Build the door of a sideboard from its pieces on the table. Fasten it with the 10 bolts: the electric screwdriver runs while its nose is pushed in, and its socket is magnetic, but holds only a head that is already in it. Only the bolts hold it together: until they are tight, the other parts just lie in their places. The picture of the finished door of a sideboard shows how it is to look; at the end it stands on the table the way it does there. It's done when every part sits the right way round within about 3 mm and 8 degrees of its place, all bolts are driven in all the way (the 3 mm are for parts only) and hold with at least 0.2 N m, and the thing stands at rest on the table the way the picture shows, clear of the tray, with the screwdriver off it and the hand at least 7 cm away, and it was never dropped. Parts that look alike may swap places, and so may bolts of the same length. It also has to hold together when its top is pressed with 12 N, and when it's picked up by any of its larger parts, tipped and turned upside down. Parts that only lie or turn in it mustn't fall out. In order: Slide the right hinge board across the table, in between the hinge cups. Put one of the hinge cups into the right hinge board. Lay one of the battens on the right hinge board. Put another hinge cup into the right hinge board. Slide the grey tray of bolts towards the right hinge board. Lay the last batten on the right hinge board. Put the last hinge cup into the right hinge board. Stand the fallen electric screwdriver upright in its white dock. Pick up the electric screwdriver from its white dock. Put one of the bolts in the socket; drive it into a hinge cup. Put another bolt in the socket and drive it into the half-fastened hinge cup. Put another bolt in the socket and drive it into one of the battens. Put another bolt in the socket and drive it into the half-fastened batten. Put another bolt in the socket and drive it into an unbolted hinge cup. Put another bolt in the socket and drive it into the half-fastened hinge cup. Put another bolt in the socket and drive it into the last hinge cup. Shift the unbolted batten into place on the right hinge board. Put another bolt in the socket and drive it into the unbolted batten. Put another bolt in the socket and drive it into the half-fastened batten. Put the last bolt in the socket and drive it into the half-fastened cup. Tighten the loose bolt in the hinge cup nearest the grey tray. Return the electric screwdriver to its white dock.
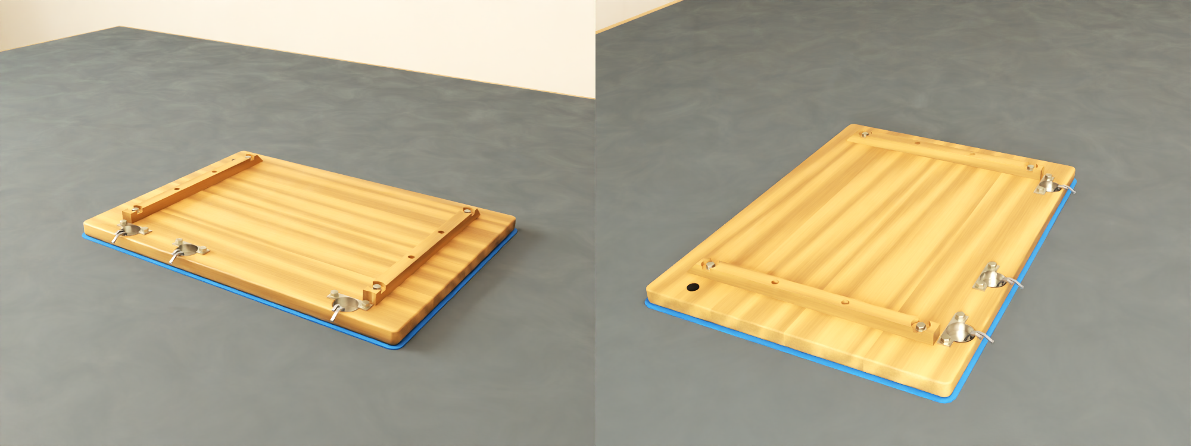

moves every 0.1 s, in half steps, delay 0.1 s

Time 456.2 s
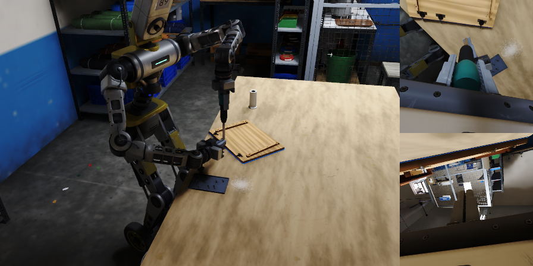C531 R523706574558514580419500559002e422677531 L522664574502600501534500406036e540608643

hold
L500500500500500500500
L497500500
hold
R500498500501500498500
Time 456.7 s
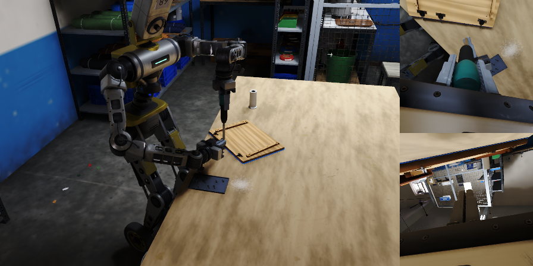C531 R523706574559514580419500559002e422677532 L523664574500600500536500407036e543625642

L500500500
hold
hold
L500498500
L500494500500502500500
L499490502500508500500e499486502
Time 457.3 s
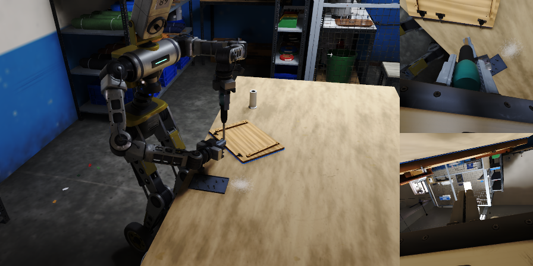C531 R523706574559514580420500559002e422677532 L523664574500600500536500407036e543625642

L499486502500516500500e499476504
L500488500500530500500
L500490500500542500500e500486503
L502496501500548500500
L502496501498552499500
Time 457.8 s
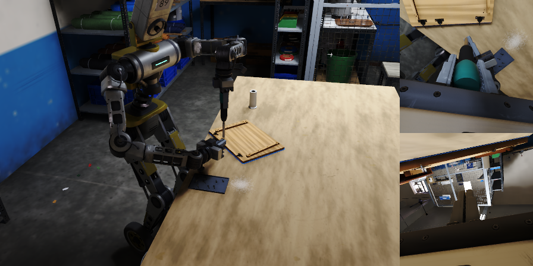C531 R523706574559513580420501559002e421678531 L523662574500600500515500401036e543621643

L499498502500554500500
L499496502500554500500
L500496500500552500500
L502496501500552500500
L500496503500554500500
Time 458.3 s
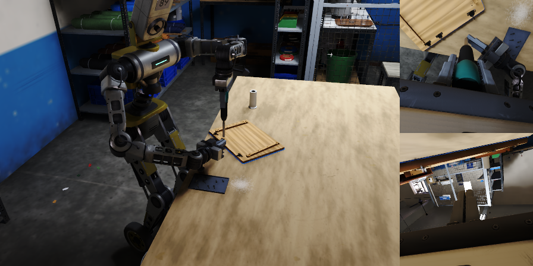C531 R523706574559513580420500559002e421678531 L523661575500600500466500406036e543622643

L500496503500554500500e502496504
L499496502500554500500
L499496502500552500500
L500498503500550500500
L502498501500544500500
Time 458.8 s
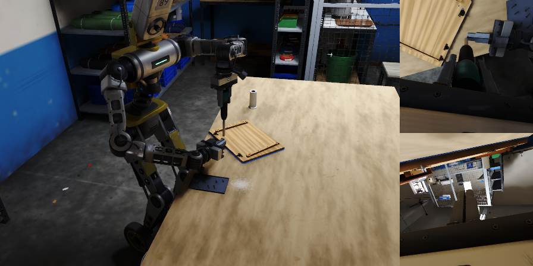C531 R523706574559513580420501559002e422677532 L523661575500600500424500435036e543622643

L500496500500532500500
L500496500500518500500
L500498500500508500500
hold
hold
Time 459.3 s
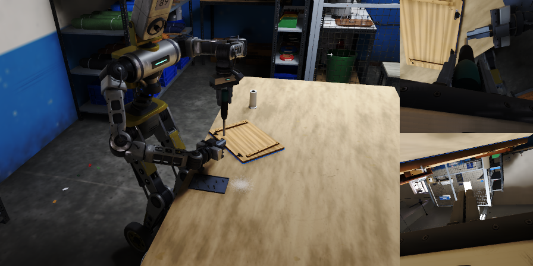C531 R523706574559513580420500559002e422677532 L523661575500600500410500457036e543622643

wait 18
L498500499
L498504496
L498506493
L498506493
L500506494
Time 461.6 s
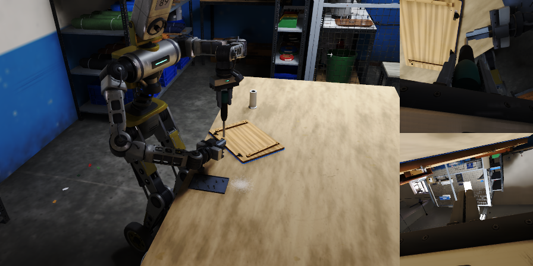C531 R523706574559513580420500559002e422677532 L523662574500600500410500457036e543623642

L500506497
L500504497
hold
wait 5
L500500500
L499502502
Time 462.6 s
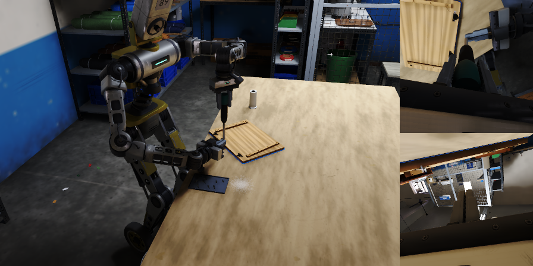C531 R523706574559513580420500559002e422677532 L523663573500600500410500457036e542624641

L499504502500488500500
L502502501500474500500
L502502501500464500500
L500502503500462500500
L499500502500462500500
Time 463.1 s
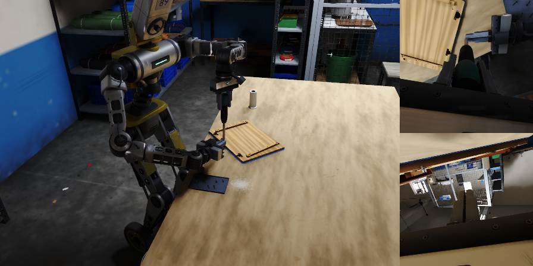C531 R523706574559514580420500559002e421677532 L523664574499600500418499442036e543624642

L497500500500462500500
L497500497500462500500
L500500497500462500500
L501500498500462500500
L503500500499462502500
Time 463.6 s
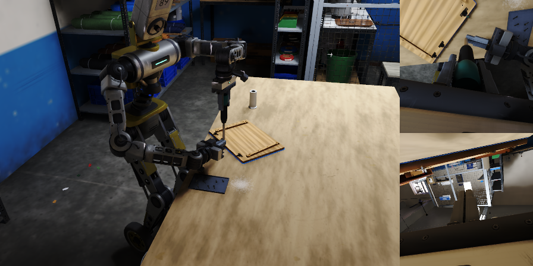C531 R523706574559514580420500559001e422677531 L523664574500600500445500417036e542624641

L504500501500462500500
L503498503500462500500
L500498503498462499500
L499500504498462499500
L497500503501462498500
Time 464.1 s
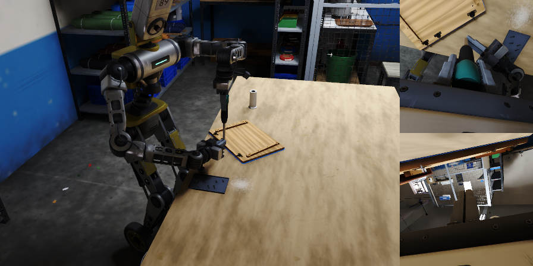C531 R523706574559513580420500559001e422677532 L523664574500600499482499402036e543625642

L497500500501462498500
L497500500500464500500
L498500499500462500500
L501500498500462500500
L501500498500462500500
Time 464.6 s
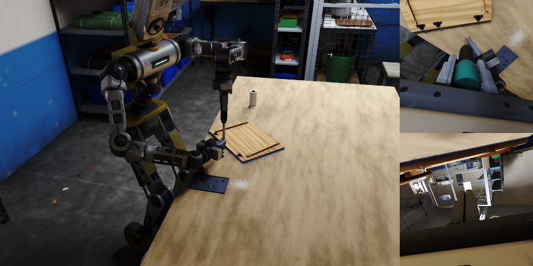C531 R523706574559513580419500559001e422677532 L523665574500600499514499401036e543625642

L502500501500462500500
L502500501500464500500
L500502500500486500500
L500502500500514500500
L500500500500514500500
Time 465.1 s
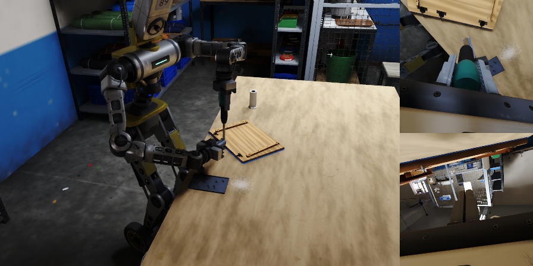C531 R523706574559514580420500559001e422677532 L523665574500600500542500409036e543626642

L499500502500492500500
hold
L500502500500502500500
L500500500500508500500
L500500500500506500500
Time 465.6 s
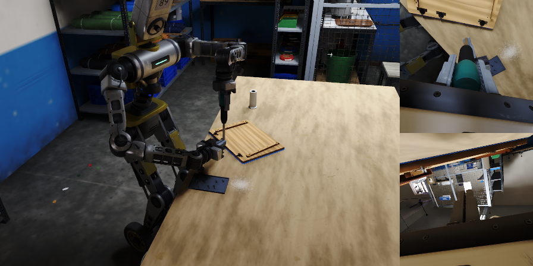C531 R523706574559514580420500559002e422677532 L523665574500600500540500408036e543626642

hold
hold
Le484582478
hold
hold
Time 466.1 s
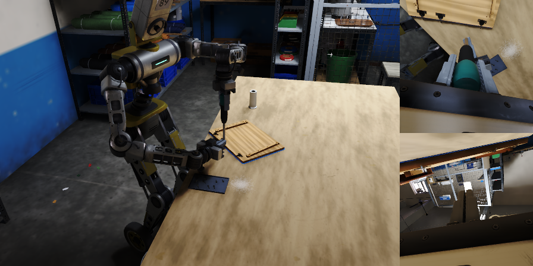C531 R523706574559514580420501559002e421678531 L523664574500600500537500407036e542633640

hold
hold
hold
hold
hold
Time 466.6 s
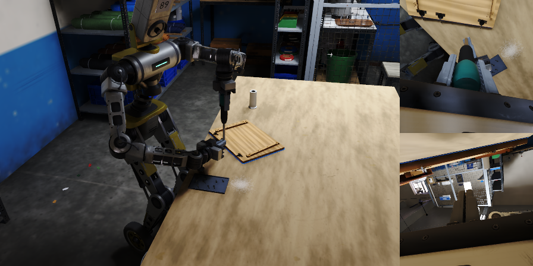C531 R523706574559514580420500559002e421679531 L523665574500600500537500407036e541636639

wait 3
R500498500500500500514
R500498500500500500508
hold
L500498500
R500502500500500500497
L500498500
hold
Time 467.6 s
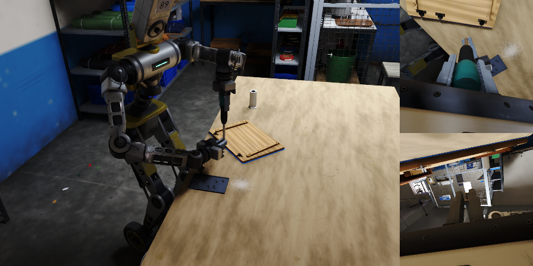C531 R523706574559514580419500559010e421679530 L523665574500600500537500407036e541637639

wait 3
L500496500e503488503
Re500500500 L500490500
L499484502
L502480504e503474505
R498508499499500504500e498500499 L506478508
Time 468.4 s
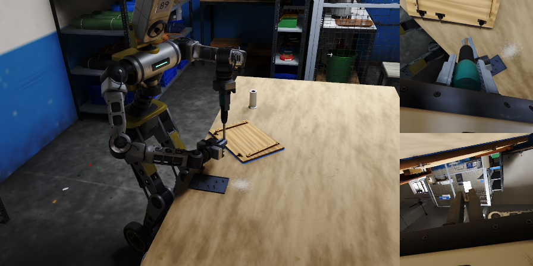C531 R523706574559514580419501559005e421678531 L523664574500600500537500407036e542632640

R498500496502502510504 L510480516e511472521
R498500490503504518500e496490480 L510488528e516466533
R498494485502506528500 L510492543e522464548
R495502482505508539500 L505510558501502498500e524474561
R494494473506512545500 L497514570501504498500e525468572
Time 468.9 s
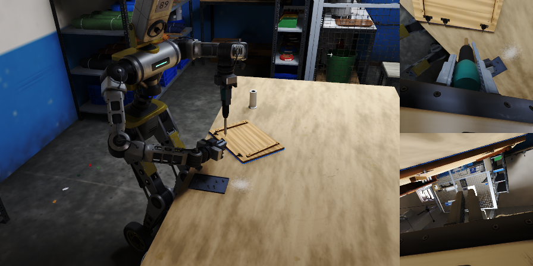C531 R523706573558521579422489561008e421676527 L525661581500600500537500407036e545627647

R493498472506514551506 L490526579e522484575
R492500469505518555500 L487532576500504500500
R492502469505520555500 L484536566
R494500468505522552500 L488534550503502500500
R492502469505526552500 L491534535503502500500
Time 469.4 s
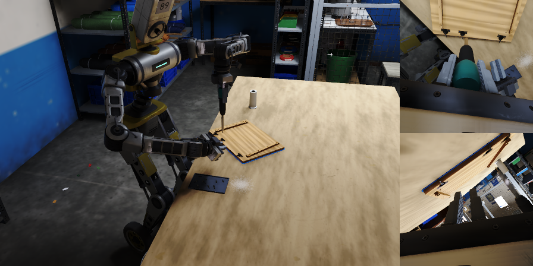C531 R521706564553547571450450571014e423658518 L522670602501600499534499406036e551626668

R494502468503528551500 L495528517
R492502469502530549505 L499522507
R492502469502532549500 L502514501
R491504468500534548500e522444496 L500508500
R491504468497536546500
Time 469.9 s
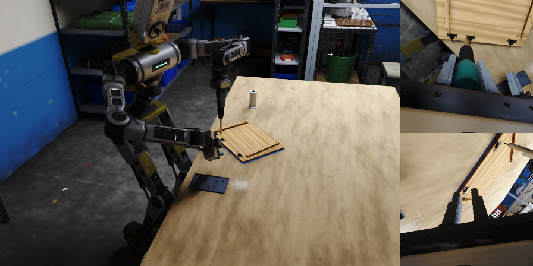C531 R519706556545567559493437577019e426647516 L521676605501600500533500406036e551629670

R491504468497538543500
R491506468497540543500
R491506465494542540505
R491506468493544539500
R491506468491544537500
